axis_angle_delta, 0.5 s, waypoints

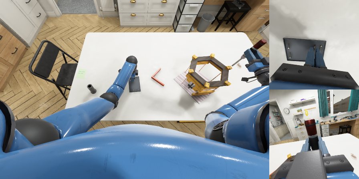R 557 -665 361, 100 1 0, 1 -100 0, 29. L 576 19 33, -1 0 -100, 100 -2 -1, 8. Base. Head 0 64. Camera 93 -1 826, 44 0 -90, 0 -100 0

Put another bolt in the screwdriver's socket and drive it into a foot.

right position: 0.0 0.1 -0.3; rotation: -0.10 -0.98 -0.16 0.1; gripper: 0.0
left position: 0.0 0.0 -1.2; rotation: -0.94 -0.35 0.03 0.2; gripper: 0.9
base: 0.0 0.0 0.0
head: 0.2 0.0
